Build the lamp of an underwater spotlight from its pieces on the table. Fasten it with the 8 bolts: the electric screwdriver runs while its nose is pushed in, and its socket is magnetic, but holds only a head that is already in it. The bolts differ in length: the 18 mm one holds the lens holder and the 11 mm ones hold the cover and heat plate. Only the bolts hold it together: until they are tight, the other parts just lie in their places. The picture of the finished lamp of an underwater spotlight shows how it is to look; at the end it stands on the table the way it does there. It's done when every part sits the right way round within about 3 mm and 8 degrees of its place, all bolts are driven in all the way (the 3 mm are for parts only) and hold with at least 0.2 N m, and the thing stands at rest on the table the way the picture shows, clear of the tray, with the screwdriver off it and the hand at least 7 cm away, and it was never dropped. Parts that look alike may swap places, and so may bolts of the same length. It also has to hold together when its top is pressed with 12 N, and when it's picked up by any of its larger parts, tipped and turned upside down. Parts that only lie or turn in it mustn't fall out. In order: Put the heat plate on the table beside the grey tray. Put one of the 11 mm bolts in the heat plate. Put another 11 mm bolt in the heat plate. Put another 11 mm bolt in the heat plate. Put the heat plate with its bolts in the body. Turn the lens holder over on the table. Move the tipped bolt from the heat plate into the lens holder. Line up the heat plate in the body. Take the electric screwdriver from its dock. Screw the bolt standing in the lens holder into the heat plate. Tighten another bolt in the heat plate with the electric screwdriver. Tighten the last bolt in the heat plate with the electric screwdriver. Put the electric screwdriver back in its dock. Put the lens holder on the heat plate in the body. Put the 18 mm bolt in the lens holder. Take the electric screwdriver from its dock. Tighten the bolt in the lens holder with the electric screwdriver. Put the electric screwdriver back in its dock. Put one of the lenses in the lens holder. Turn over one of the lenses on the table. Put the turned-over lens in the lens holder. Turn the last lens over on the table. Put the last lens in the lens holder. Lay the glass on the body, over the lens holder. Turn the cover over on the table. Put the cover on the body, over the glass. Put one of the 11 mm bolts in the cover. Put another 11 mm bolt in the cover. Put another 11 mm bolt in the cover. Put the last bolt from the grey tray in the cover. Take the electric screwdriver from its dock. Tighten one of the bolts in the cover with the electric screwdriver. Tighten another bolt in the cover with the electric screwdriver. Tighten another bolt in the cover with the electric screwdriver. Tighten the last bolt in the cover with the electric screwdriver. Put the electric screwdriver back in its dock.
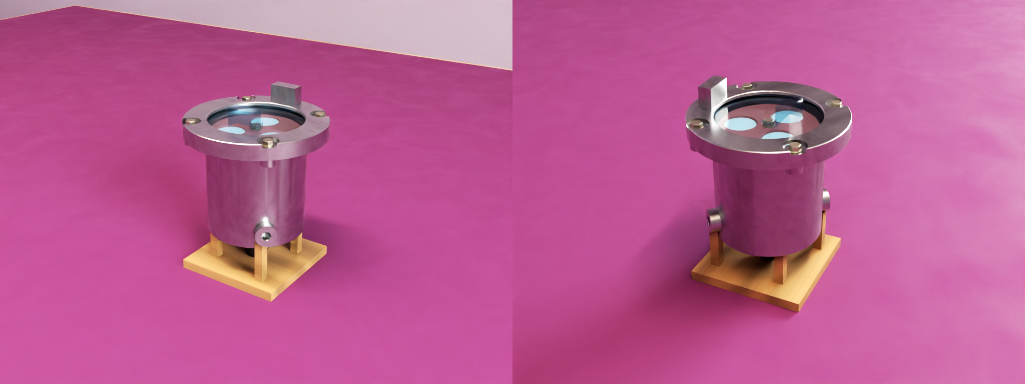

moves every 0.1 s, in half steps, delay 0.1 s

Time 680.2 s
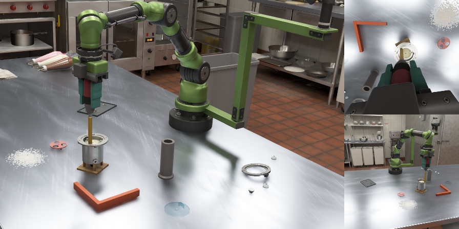C522 R446612545499600500422499562036e493555607

hold
hold
hold
hold
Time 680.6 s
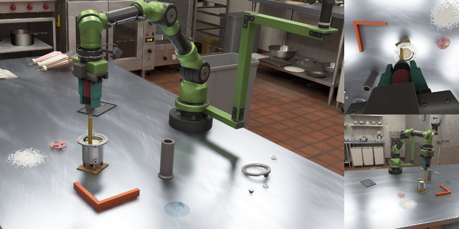C522 R446612545499600500422499562036e493555607

hold
hold
hold
hold
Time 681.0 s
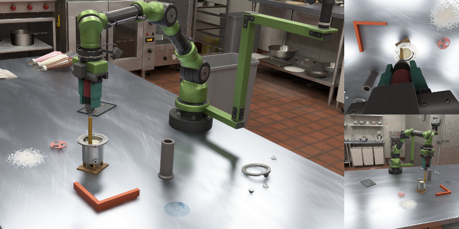C522 R446612545499600500422499562036e493555607

hold
hold
hold
hold
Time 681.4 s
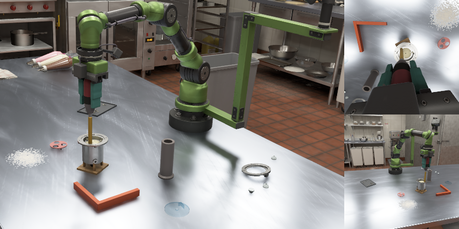C522 R446612545499600500422499562036e493555607

hold
hold
hold
hold
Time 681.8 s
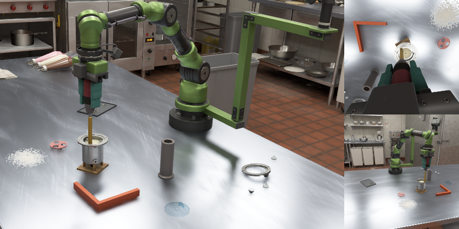C522 R446612545499600500422499562036e493555607

hold
hold
hold
hold
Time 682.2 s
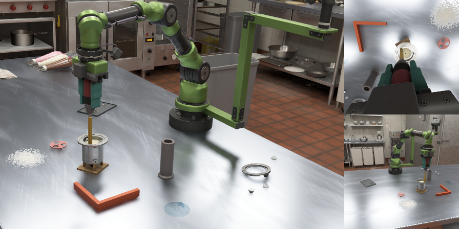C522 R446612545499600500422499562036e493555607

hold
hold
hold
hold
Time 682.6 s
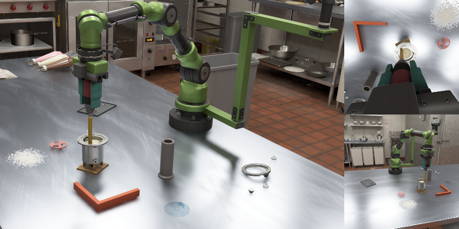C522 R446612545499600500422499562036e493555607

hold
hold
hold
R500500500
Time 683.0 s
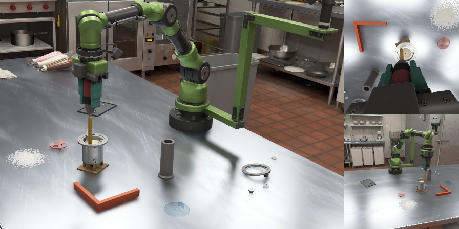C522 R446612545499600500422499562036e493555607

hold
R500502500
hold
R499502498
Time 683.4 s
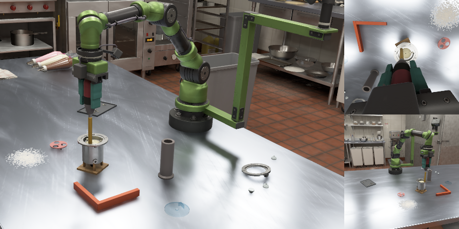C522 R446613545499600500422499562036e493555607

R500502500
hold
R502500499
hold
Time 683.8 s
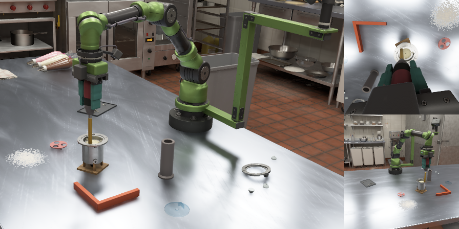C522 R446613545499600500422499562036e493555607

hold
R500500500
hold
hold
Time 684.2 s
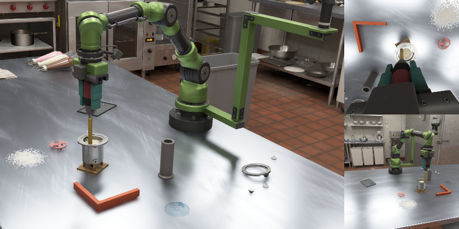C522 R446613545499600501422499562036e493555607

hold
hold
hold
hold
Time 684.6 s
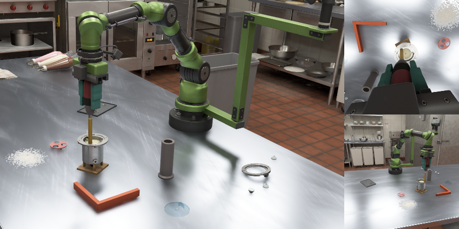C522 R446613545499600500422499562036e493555607

hold
hold
hold
hold
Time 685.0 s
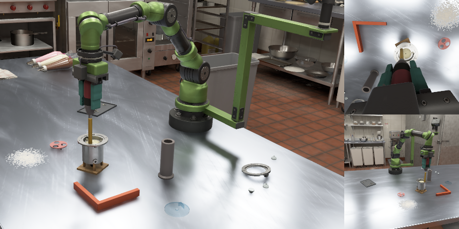C522 R446613545499600500422499562036e493555607

hold
hold
hold
hold
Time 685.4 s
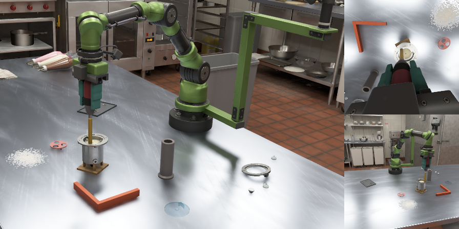C522 R446613545499600500422499562036e493555607

hold
hold
hold
hold
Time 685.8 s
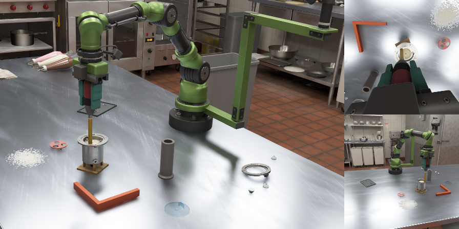C522 R446613545499600500422499562036e493555607

hold
hold
hold
hold
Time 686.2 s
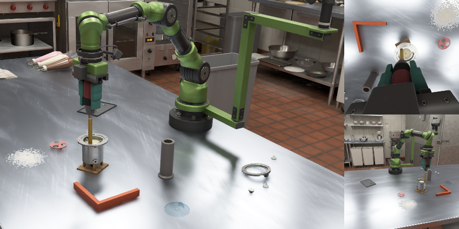C522 R446613545499600500422499562036e493555607

hold
hold
hold
hold
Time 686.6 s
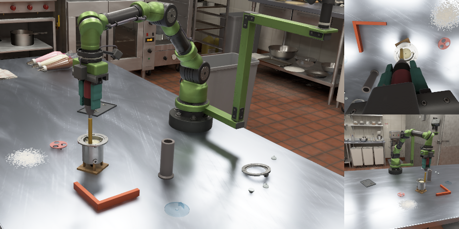C522 R446613545499600500422499562036e493555607

hold
hold
hold
hold
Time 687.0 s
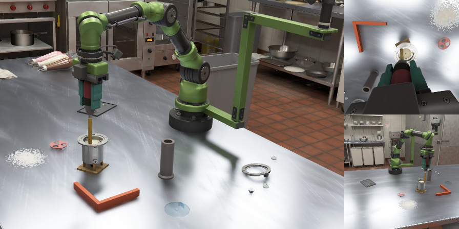C522 R446613545499600500422499562036e493555607

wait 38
R500502500
R500504500
R500506500
R500508500
R500512500
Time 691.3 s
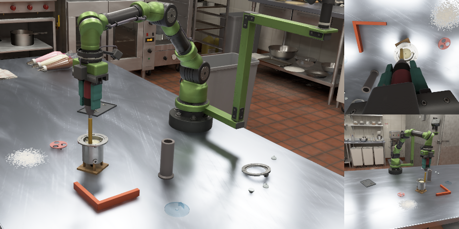C522 R446613545499600500422499562036e493555607

R500514500
R500512500
R501512502
hold
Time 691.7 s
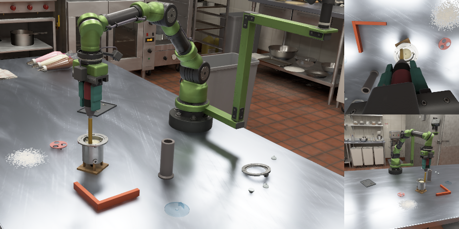C522 R446614545499600500422499562036e493555607

hold
hold
hold
hold
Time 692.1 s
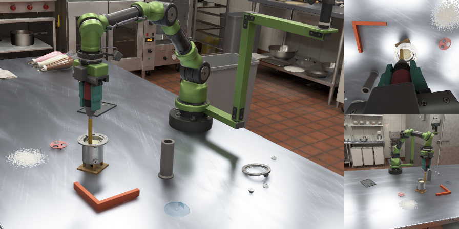C522 R446614545499600500422499562036e493554608

hold
hold
hold
R501512502
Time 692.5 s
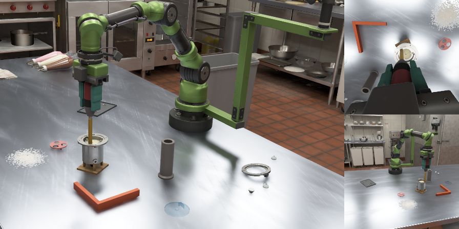C522 R446614545499600500422499562036e493554608

hold
R501514502
R501516502
R502518503
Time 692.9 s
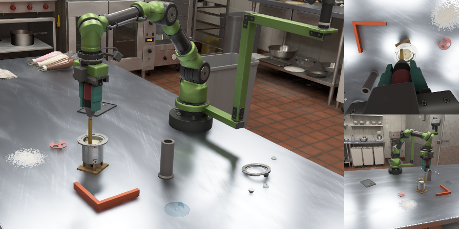C522 R446615545499600500422499562036e493554608

hold
R501520502
R501520502
hold
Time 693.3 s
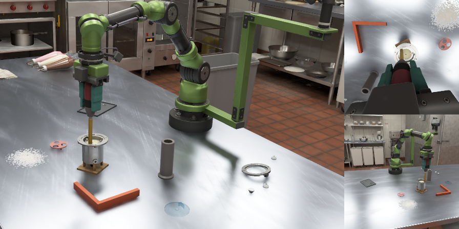C522 R446615546499600499422499562036e493554608

R502522503
hold
hold
R502524503
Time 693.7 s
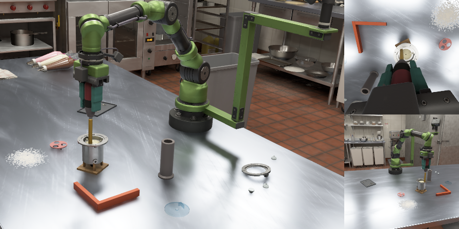C522 R446615546498600499422499562036e493553608

hold
R500524504
hold
R502526503
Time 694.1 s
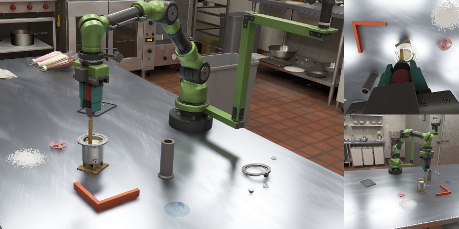C522 R446615546498600499422500562036e493553609

hold
hold
hold
hold
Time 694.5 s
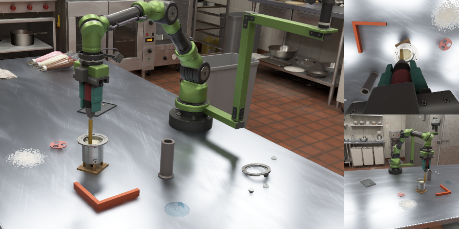C522 R446615546498600499422499562036e493553609

hold
hold
hold
hold
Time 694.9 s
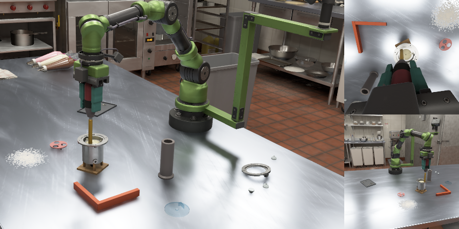C522 R446615546498600499422499562036e493553609

hold
hold
hold
hold
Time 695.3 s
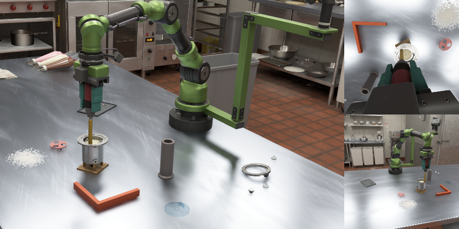C522 R446615546498600499422499562036e493553609

R503524501
hold
hold
R501524502
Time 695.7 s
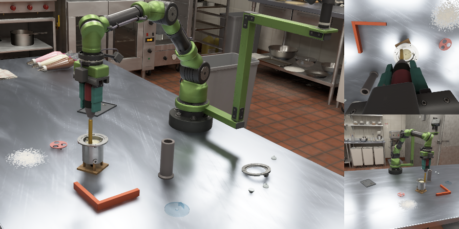C522 R446615546498600499422499562036e493554608

hold
hold
hold
hold
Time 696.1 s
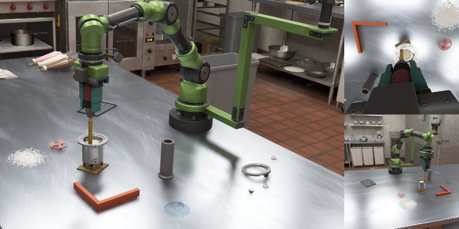C522 R446615545498600499422499562036e493554608

hold
hold
hold
hold
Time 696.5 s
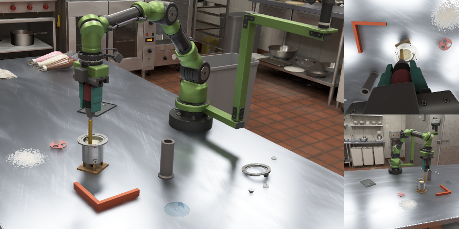C522 R446615545498600499422499562036e493554608

hold
hold
hold
hold
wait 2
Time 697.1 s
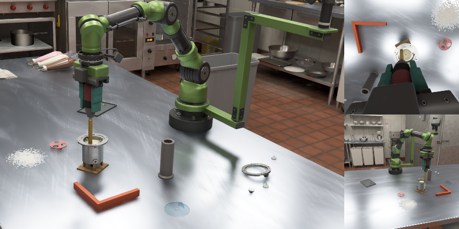C522 R446615545498600499422499562036e493554608

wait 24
R502522503502500499500
R503520505499500498500
R503514508496500500500
R502508511493500500500
R502502511493500500500
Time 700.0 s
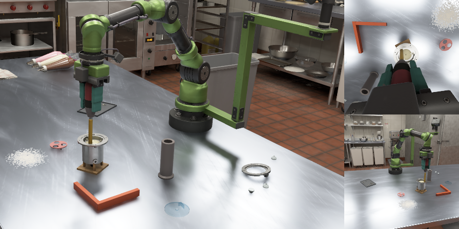C522 R446615546498600497422500562036e494552610

R502496511493500500500
R501490509493500500500
R499478506
R499466503
